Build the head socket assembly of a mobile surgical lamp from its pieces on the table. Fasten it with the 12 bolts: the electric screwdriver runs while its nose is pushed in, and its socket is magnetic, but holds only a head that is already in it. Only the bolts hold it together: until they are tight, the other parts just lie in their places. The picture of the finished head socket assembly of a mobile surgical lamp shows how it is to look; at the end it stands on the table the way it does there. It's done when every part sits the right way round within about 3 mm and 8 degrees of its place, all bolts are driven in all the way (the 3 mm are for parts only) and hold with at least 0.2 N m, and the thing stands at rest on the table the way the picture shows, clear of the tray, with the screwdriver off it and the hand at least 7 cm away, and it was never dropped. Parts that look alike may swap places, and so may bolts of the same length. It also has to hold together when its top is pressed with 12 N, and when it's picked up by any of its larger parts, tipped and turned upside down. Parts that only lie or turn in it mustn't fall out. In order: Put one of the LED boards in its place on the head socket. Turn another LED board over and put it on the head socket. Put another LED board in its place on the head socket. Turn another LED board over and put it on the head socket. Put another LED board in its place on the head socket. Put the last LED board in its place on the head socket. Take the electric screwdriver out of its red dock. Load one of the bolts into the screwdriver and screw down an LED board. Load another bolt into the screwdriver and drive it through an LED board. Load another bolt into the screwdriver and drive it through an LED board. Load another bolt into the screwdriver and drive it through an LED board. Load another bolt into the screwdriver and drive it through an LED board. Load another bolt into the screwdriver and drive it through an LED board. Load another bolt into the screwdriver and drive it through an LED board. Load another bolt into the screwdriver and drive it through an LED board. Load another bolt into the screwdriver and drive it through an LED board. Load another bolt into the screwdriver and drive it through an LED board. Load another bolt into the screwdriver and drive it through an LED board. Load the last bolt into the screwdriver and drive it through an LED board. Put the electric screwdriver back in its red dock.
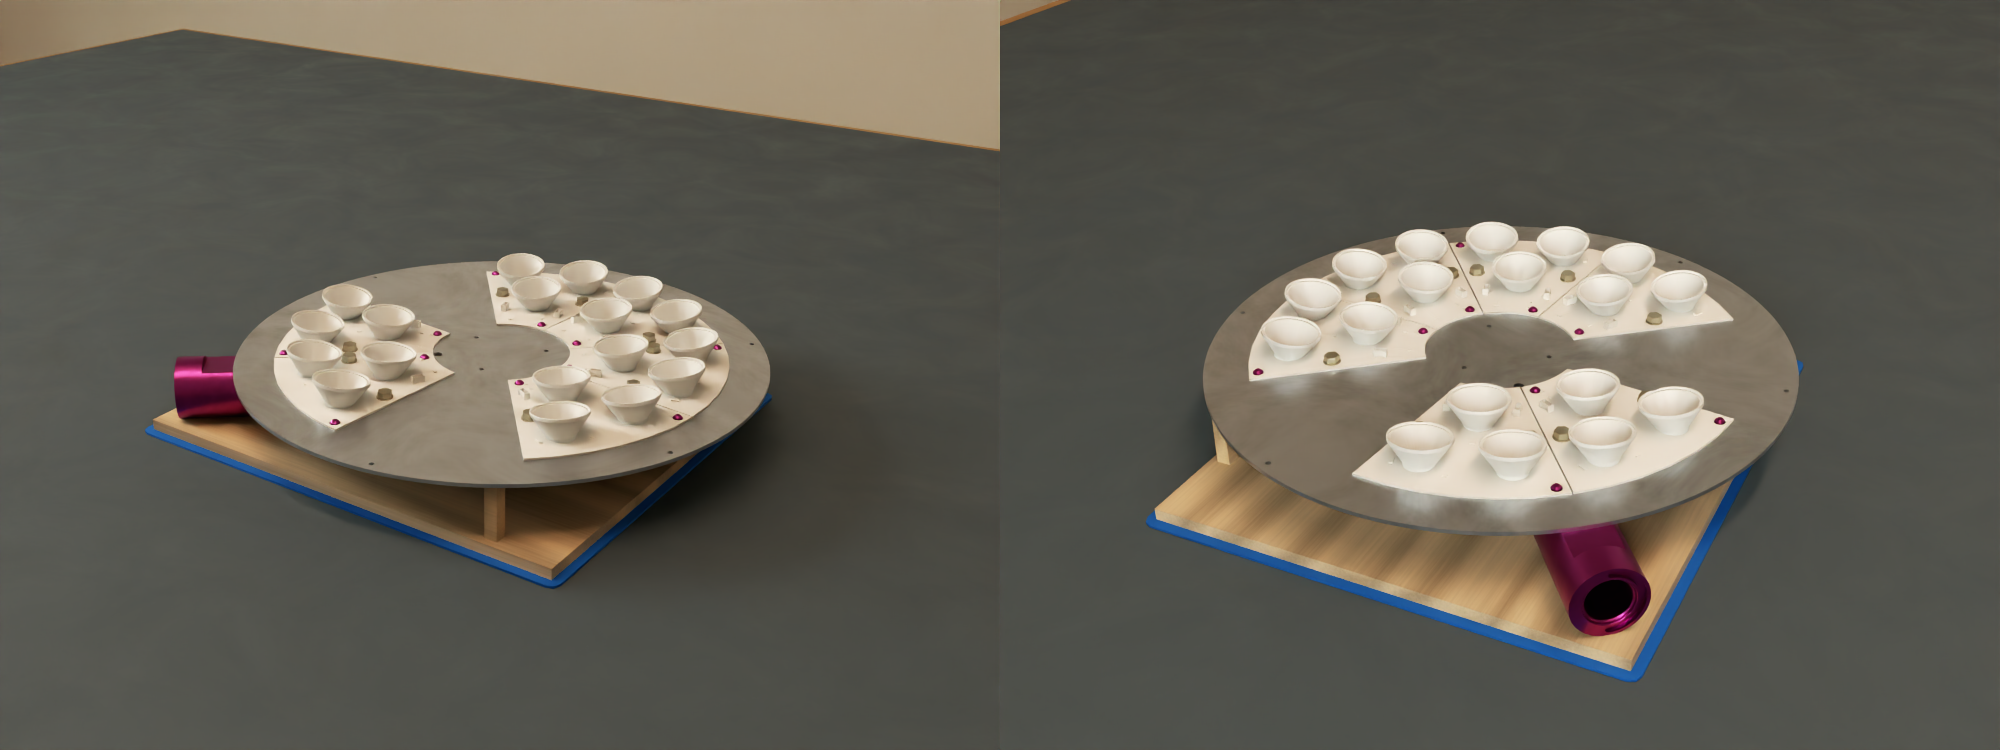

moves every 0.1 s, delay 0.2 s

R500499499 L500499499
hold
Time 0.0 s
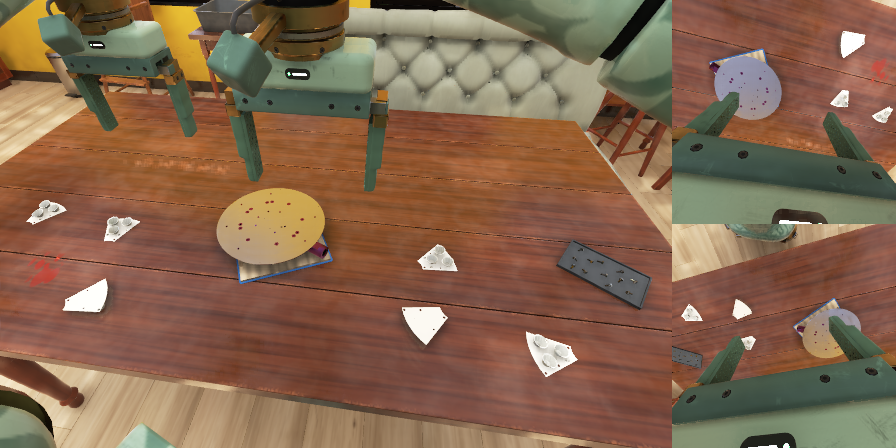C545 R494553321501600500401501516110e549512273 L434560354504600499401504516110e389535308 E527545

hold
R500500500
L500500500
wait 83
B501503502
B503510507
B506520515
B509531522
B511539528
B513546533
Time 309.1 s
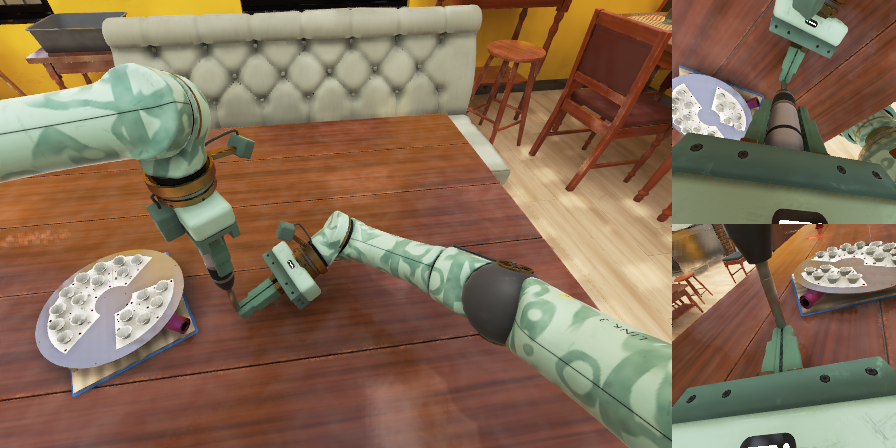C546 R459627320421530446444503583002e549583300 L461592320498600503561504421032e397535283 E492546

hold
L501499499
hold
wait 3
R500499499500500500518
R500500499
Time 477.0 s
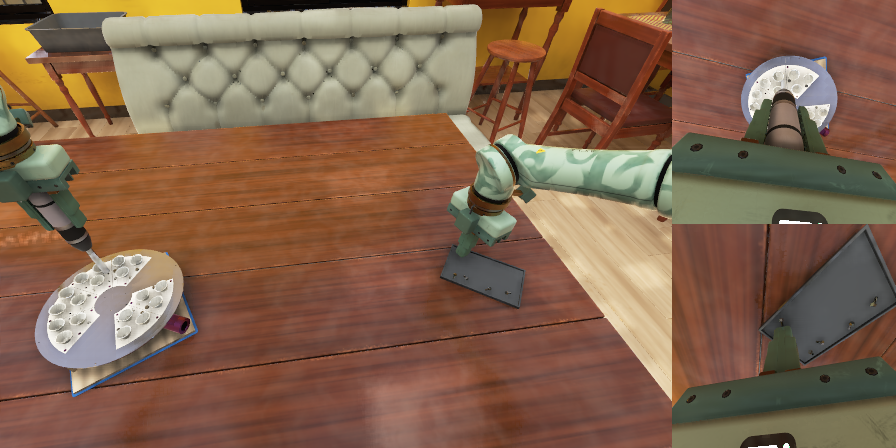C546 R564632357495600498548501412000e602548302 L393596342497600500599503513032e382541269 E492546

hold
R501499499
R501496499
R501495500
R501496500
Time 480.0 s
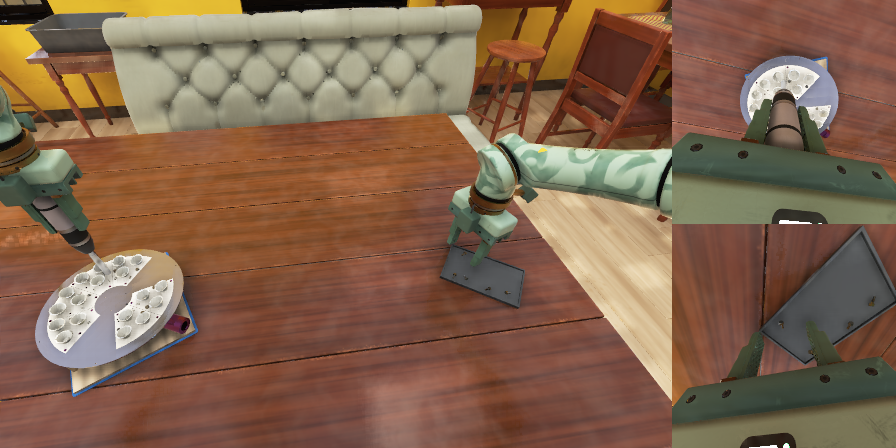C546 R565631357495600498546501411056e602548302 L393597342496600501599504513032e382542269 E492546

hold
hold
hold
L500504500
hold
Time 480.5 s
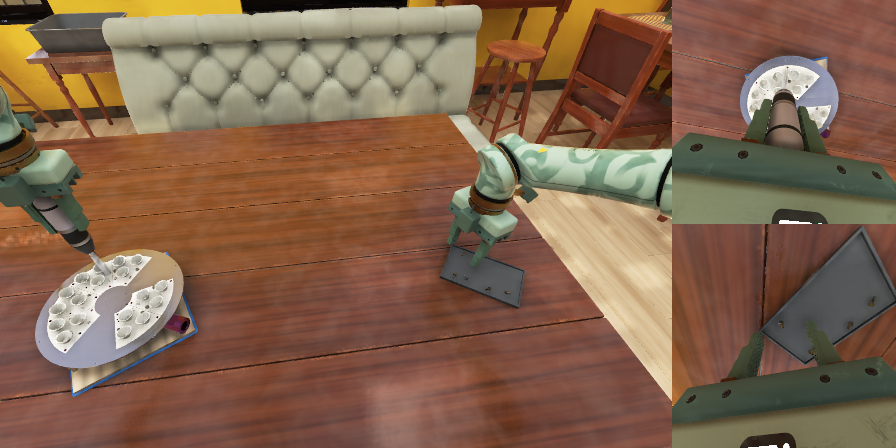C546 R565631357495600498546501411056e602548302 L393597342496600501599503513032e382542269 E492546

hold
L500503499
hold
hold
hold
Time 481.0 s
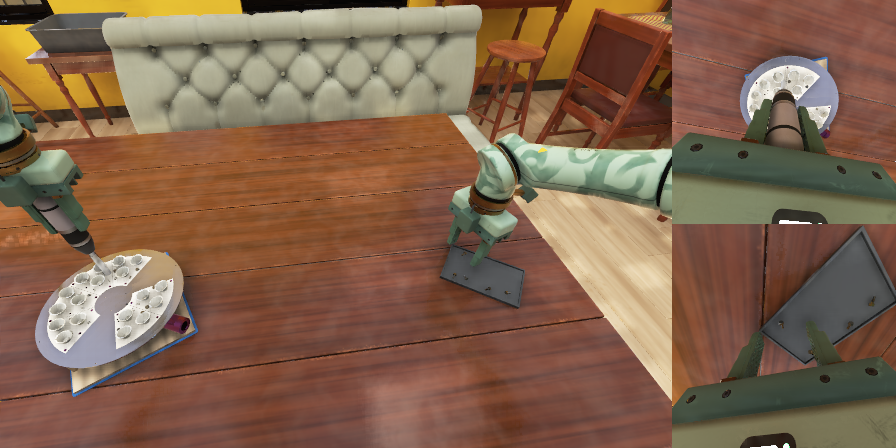C546 R565631357495600498546501411056e602548302 L393598342496600501599503513032e382542269 E492546

hold
hold
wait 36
R499500500500500500460
R499500500500500500460
R499500500500499500460
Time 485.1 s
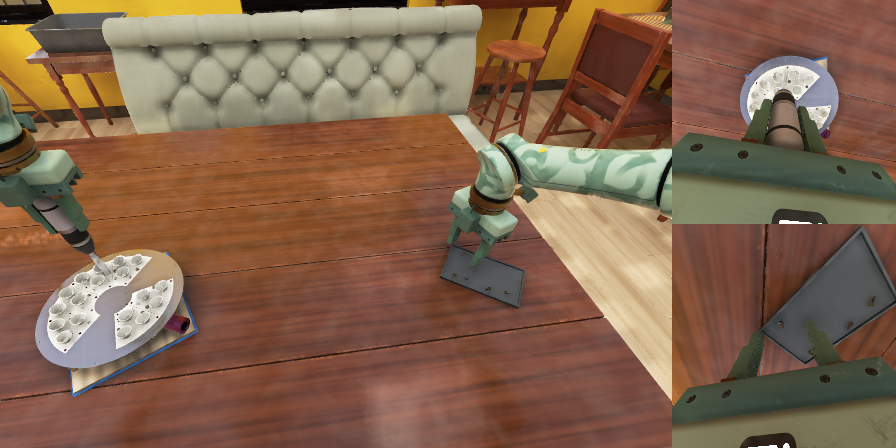C546 R565631357495600498546501411056e602548302 L393598342496600501599503513032e382542269 E492546

R499501499500499500486
R499502499500499500500
R500503499500499500500
R500503499500499500500
R499504500
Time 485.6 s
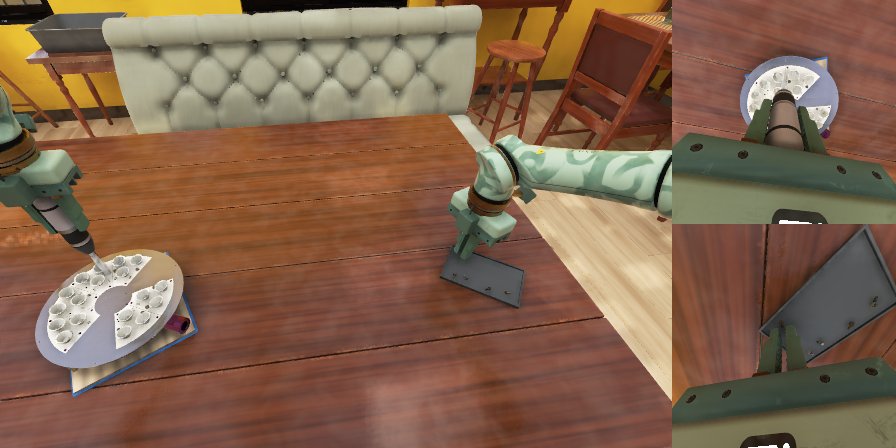C546 R564632357495600498548501412008e602548303 L393598342496600501599503513032e382542269 E492546

R499504500
R499503500
R500502500
hold
hold
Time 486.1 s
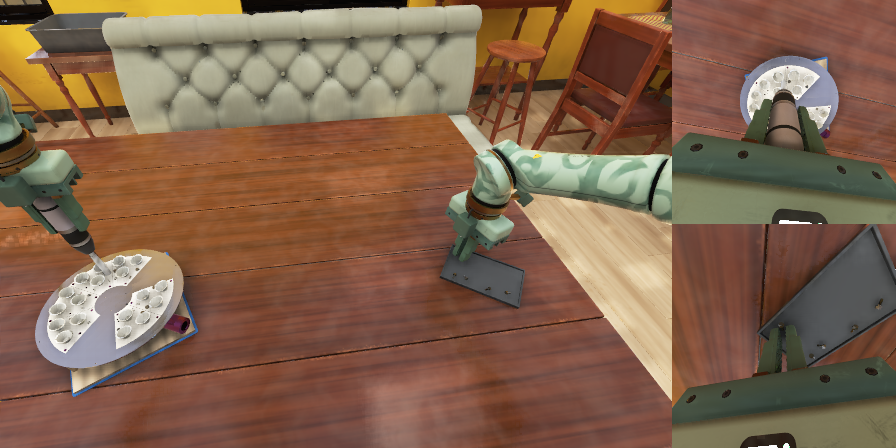C546 R564634357495600498548501412008e601550303 L393598342496600501599503513032e382542269 E492546

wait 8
R499501500
hold
R499501499500499500503
R500501499500500500503
R500501500500500500503
R500501499500500500496
hold
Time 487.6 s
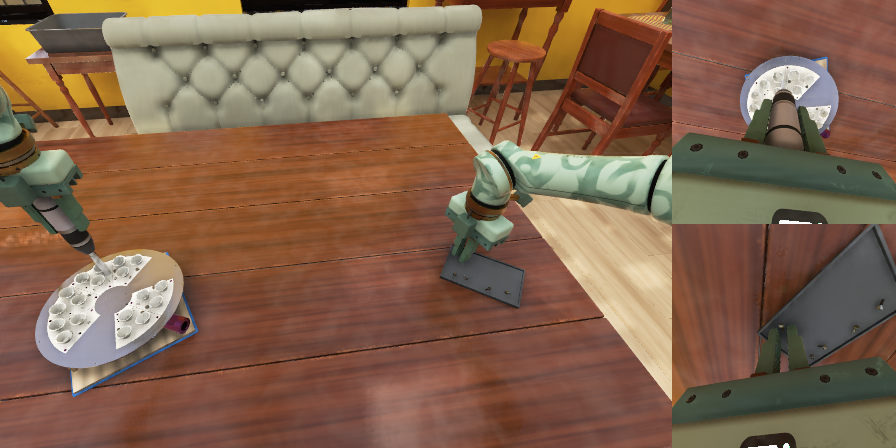C546 R564634357496600499548501413011e601550303 L393598342496600501599503513032e382542269 E492546

hold
hold
hold
hold
hold
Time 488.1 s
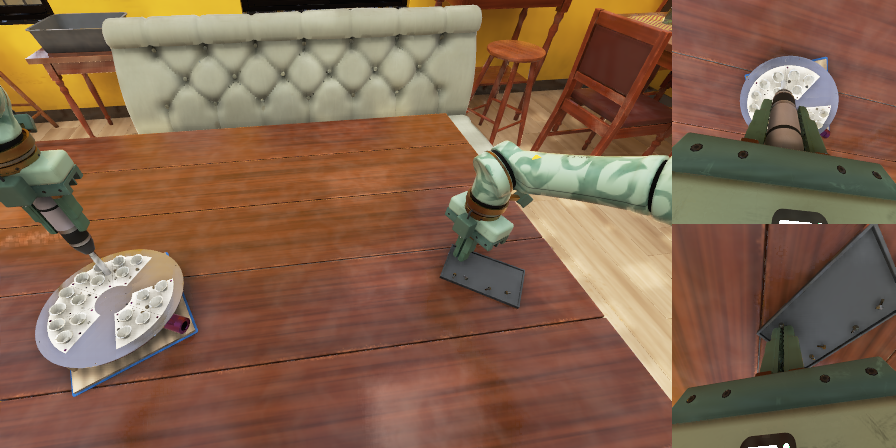C546 R564635357496600499549501413003e601550303 L393598342496600501599503513032e382542269 E492546

R500500500500500500495
hold
hold
hold
hold
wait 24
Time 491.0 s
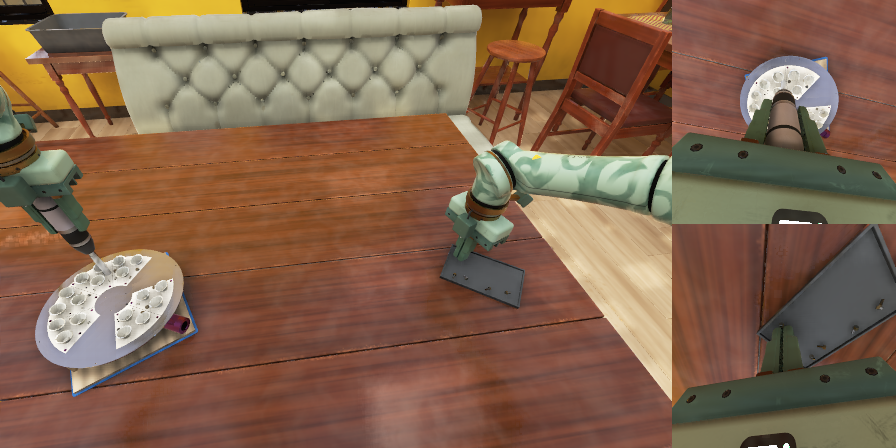C546 R564634357496600499549501413002e601550303 L393598342496600501599503513032e382542269 E492546

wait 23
R499499500
R499495499500499501500 L500502499
R496491498499496502500 L500499499
R489487496499490504500 L500496499
R477486492499481508500 L502492499500499500500
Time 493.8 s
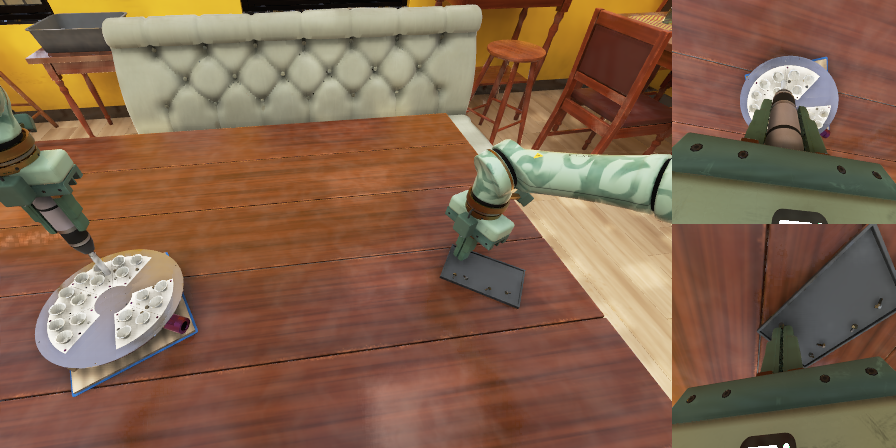C546 R564633357495600498550501413002e602549302 L393597342496600501599503513032e382542269 E492546

R465487487498471512500 L506484497500496500500
R455490483499463516500 L513477495500493500500
R449495481500458519500 L519476493500489500500
R446498481502456521500 L526478492500486500500
R444498480505457523500 L532482490500483500500
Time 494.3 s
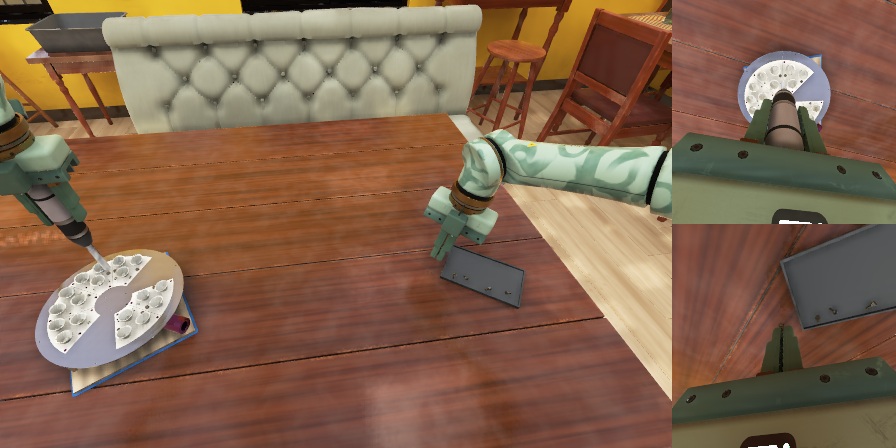C546 R547627350478597489584514448002e601548303 L396590341496600500598504521032e382539268 E492546

R445498479507458525500 L536487488499481500500
R446498479509459527500 L539492486499481499500
R446498480512461528500 L541496486500481499500e505487504
R446498481514463529500 L541498486500481500500
R446498481516465531500 L542498486500481500500
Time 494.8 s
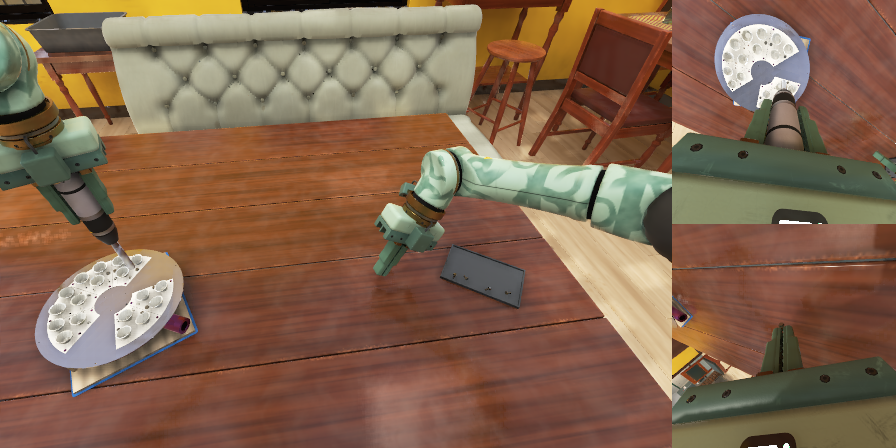C546 R516626338450581469575558531002e589558306 L417584334496600499584503555032e383531269 E492546

R446497480518467532500 L542499486499481500500
R446497480520469533500 L541498486499481499500
R446496481522471534500 L541498486500481499500
R446496481523474535500 L540498486500481500500
R448497481524477536500 L540499486500482500500
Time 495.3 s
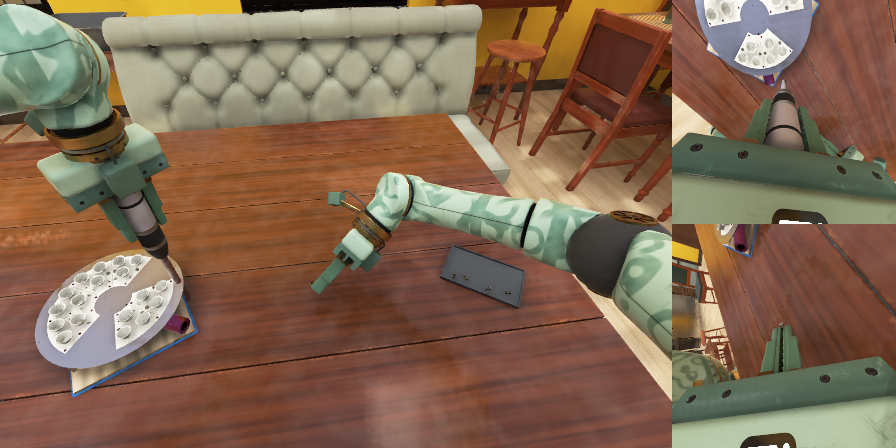C546 R490626330433560457508564576002e578569306 L437584328497600497562504579032e387526273 E492546

R452499482523480534500 L538500487500483500500
R460502485520484529500 L531502489500485500500
R469504488516488524500 L523505491500489499500
R480504492511493516500 L514507494500494499500
R490503496506497508500 L507507497500497500500
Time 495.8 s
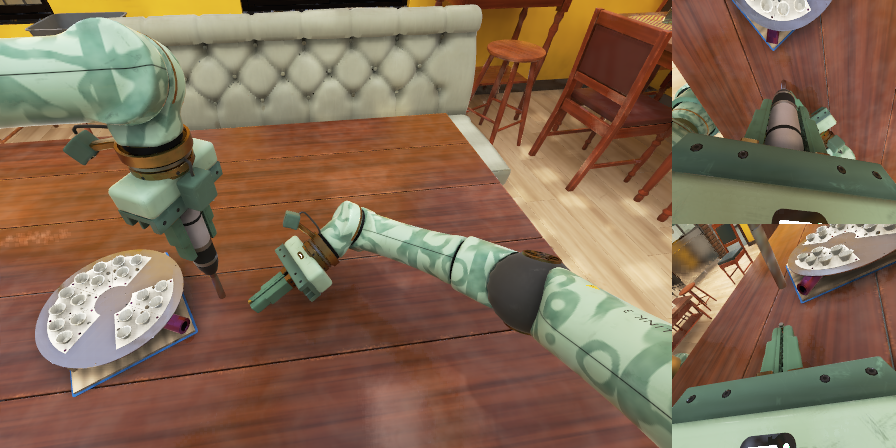C546 R464626322423535447449516585002e557581302 L456585322497600497534504594032e397520280 E492546

R497501498503499503500 L504505499
R500500499501500501500 L501503500
hold
hold
L500498499
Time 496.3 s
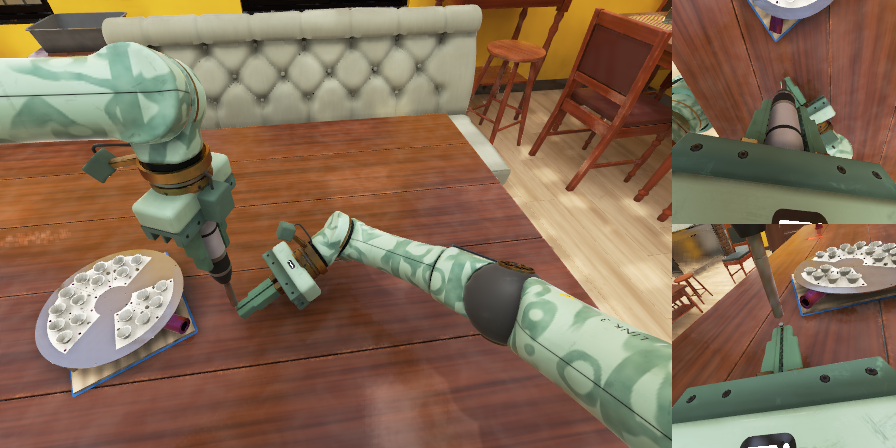C546 R459627320421530446444503583002e550583300 L458588321498600497530504595032e399521282 E492546

R500500499
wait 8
L501500499
L501503499
L501505499
L501505499
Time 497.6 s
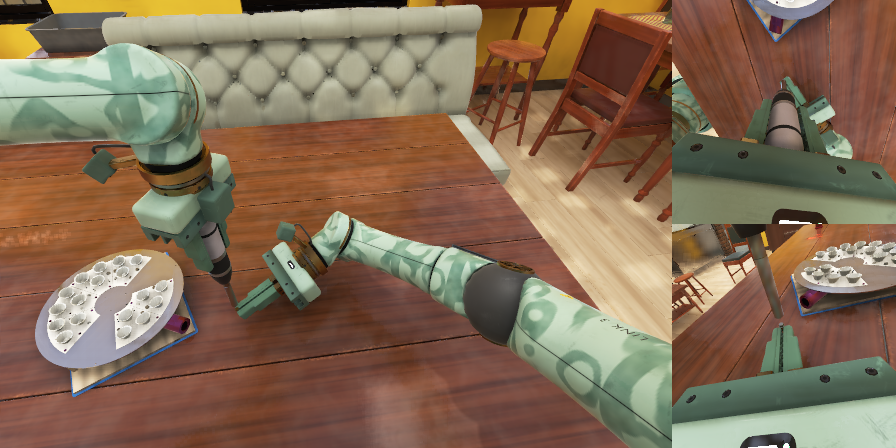C546 R459627320421530446444503583002e550583300 L459589321498600497530504595032e399521282 E492546

L500503499
L500502499
L500501499500505500500
L500500499500517500500
L500499500500527500500e498506500
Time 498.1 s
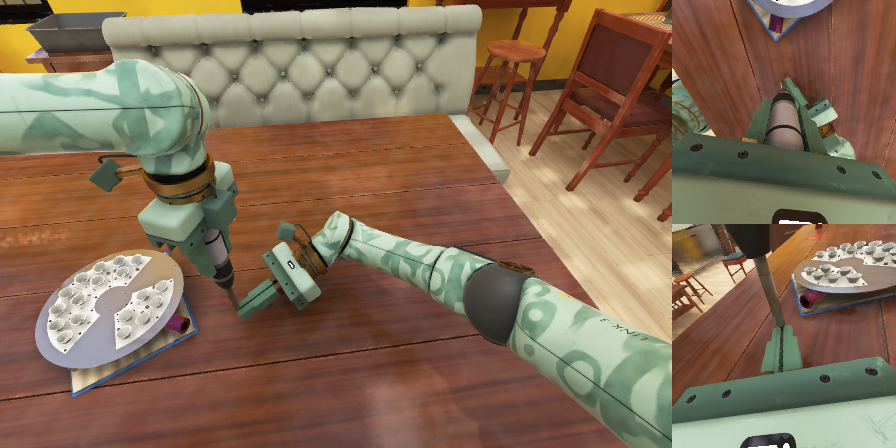C546 R459627320421530446444503583002e550583300 L459591321498600497531504595032e399523282 E492546

L500500500500530500500
R500498499 L500500499500530500500
L500500499500529500500
L500500500500529500500
L501500500500530500500
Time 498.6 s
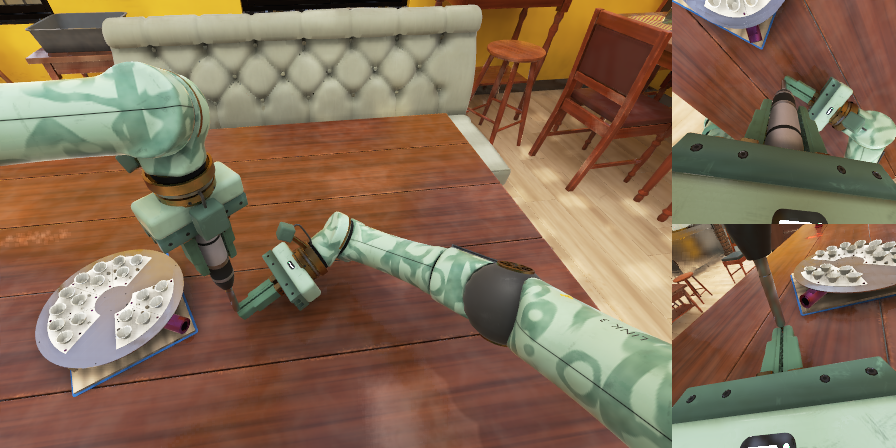C546 R459628320421530446444503583002e550583300 L459592321497600498573504568032e398527282 E492546

L501501499501530500500
L501501499501530500500
L500500500500530500500
L500500500500529500500
L500500500500529500500
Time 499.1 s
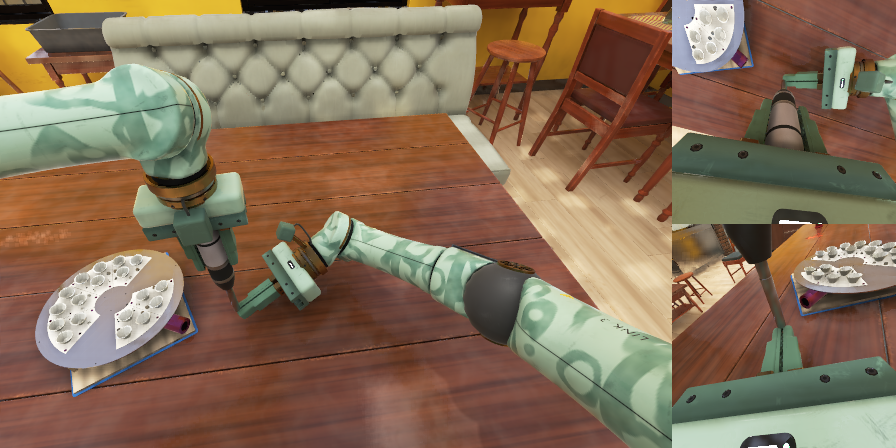C546 R459627320421530446444503583001e550583300 L460592321496600500598504518032e398533283 E492546

L500499499500530500500
L501499499501530500500
L501500500501530499500
L501499500500530499500
L500499500500529500500
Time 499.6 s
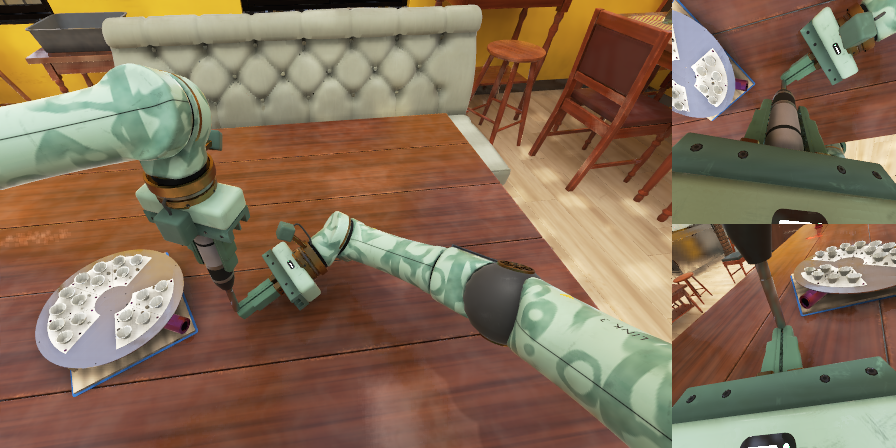C546 R459627320421530446444503583002e550583300 L460592320497600502593504462032e397538283 E492546

L501500499501529500500
L501500499501530499500
L501499499501524499500
L500499500500512500500
hold
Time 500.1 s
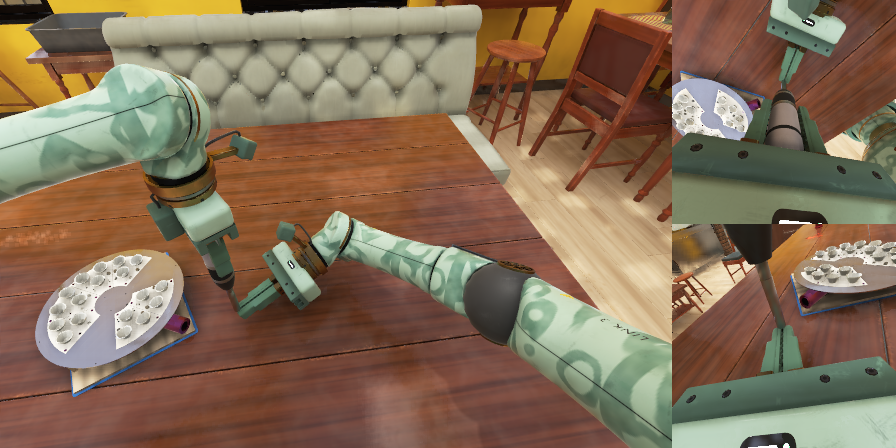C546 R459627320421530446444503583002e550583300 L461592320499600503559503419032e398543283 E492546

hold
hold
hold
L501499499501500500500
hold
hold
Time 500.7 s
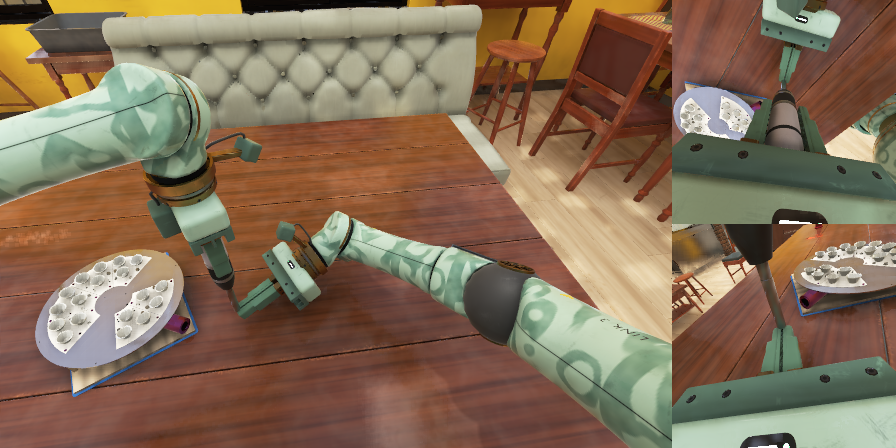C546 R459627320421530446444503583001e550583300 L461592320499600503554503416032e398544283 E492546

hold
R500500499500500500519
hold
hold
hold
hold
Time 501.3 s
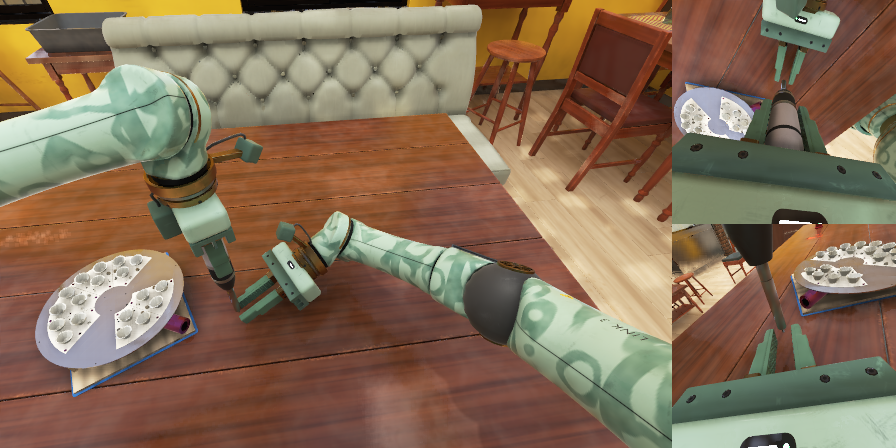C546 R459627320421530446444503583020e550583300 L461592320499600503554504416032e398544283 E492546

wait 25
R501499500 L499498500
R504498502 L498495500500499500500
R508496504499501498500 L492492501500496500500
R514493506496503493500 L482491502500492500500
R523492508492506487500 L471492504500487500500
R532493509488510479500 L459494507500482500500
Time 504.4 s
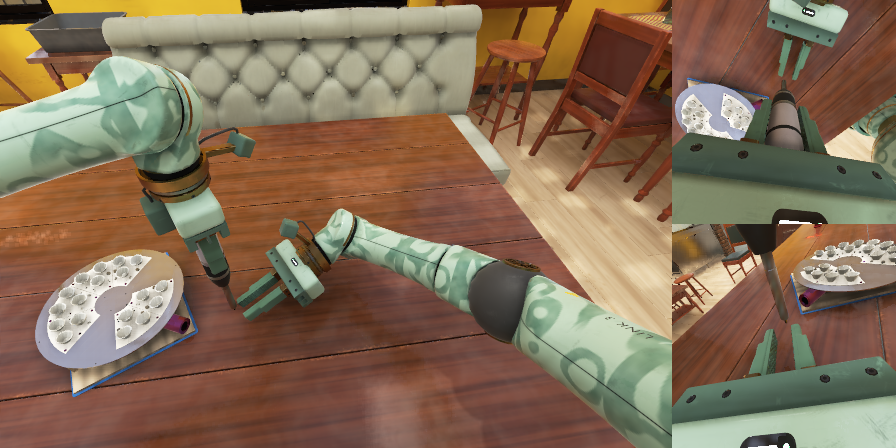C546 R462626321421531447445506584020e551582300 L458591320499600503557503418032e397543282 E492546

R539496509484514473536 L451497509500478500500
R545499510481517469500 L447498509500477500500
R549501510480521466500 L446498509500476501500
R552502510481524465500 L446498509500476501500
R554503510482527466500 L447499509500476501500
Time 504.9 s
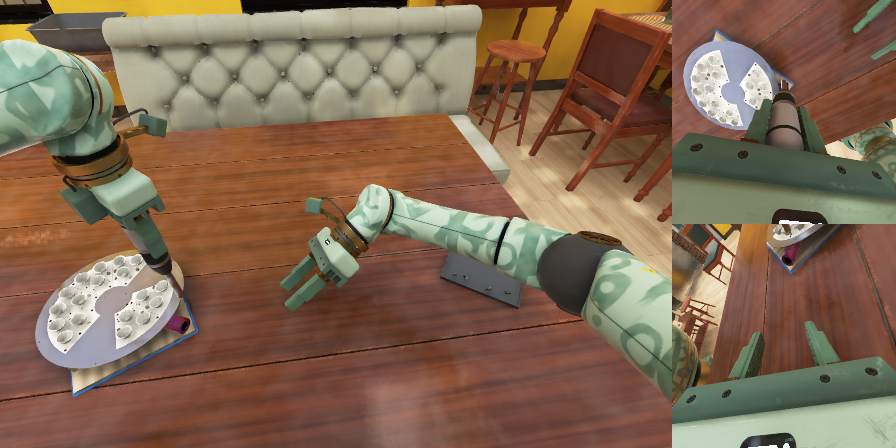C546 R486624327430556455488552585056e576572305 L430589326498600502586503449032e383541270 E492546

R556503511483530467500 L446499509501476500500
R556503512485532467500 L446499510501476500500
R557502512488534468500e526470498 L446500510500476501500
R557502512490537469500 L451501508500478501500
R558503512492539471500 L460502506501483501500
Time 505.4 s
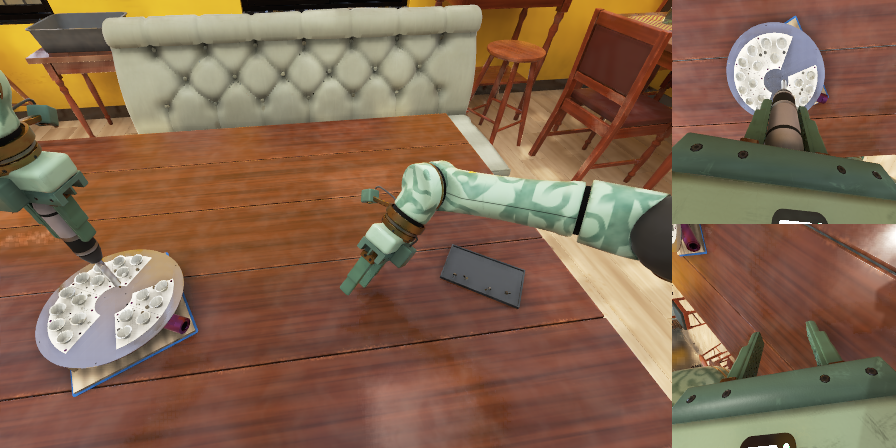C546 R516625332452582470565556551056e593558305 L401589332497600501600503492032e377540262 E492546

R557503511495540473500 L471503505501488501500
R557502511498541474500 L484503503500493501500
R555502512500541476500 L494502502500497500500
R550504511501537480500 L499500501500499500500
R540507509502530484500
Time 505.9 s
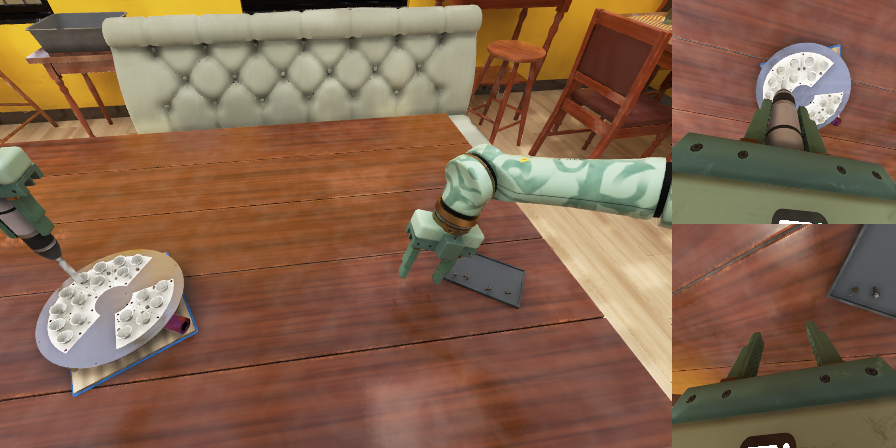C546 R542626338478597488597520488056e603549301 L387592334496600500599504512032e376541261 E492546

R527509506502520489500
R517510504502512493500 L500498499
R508509502
R502506500500501499500
hold
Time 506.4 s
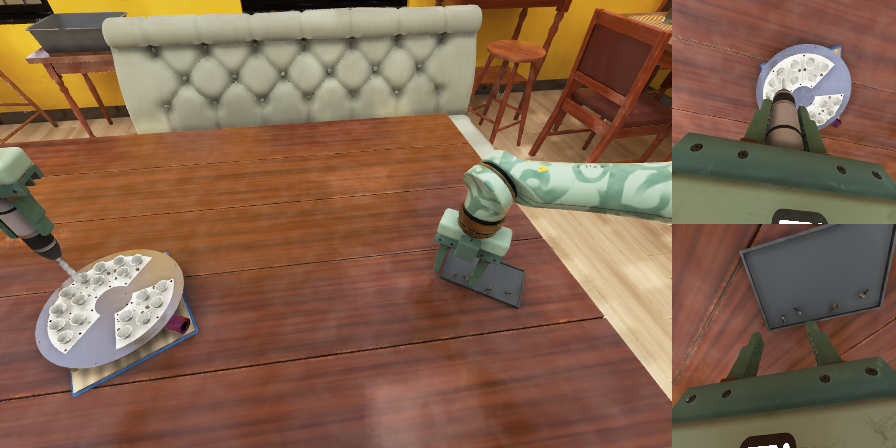C546 R557630341496600496586502449056e608547299 L386592334496600500599504513032e377541261 E492546

hold
hold
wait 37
L500500499
L500503499
L501505499
